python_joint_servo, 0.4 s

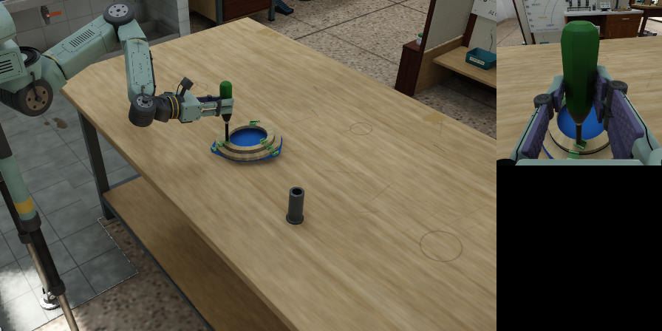R joints -16 106 100 135 160 102 -110, 682 -301 175, 97 -17 -19, -18 -98 -2, 33. Torso joints 579. Base. Camera -43 -1311 927, 49 61 -62, 78 -63 0
arm.servo_j([-0.279, 1.850, 1.748, 2.359, 2.786, 1.788, -1.924])
arm.gripper.move(0.033)
torso.move(0.579)
base.move(0.000, 0.000, 0.000)

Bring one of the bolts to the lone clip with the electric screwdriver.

arm.servo_j([-0.245, 1.860, 1.744, 2.332, 2.745, 1.792, -1.891])
arm.gripper.move(0.020)
torso.move(0.577)
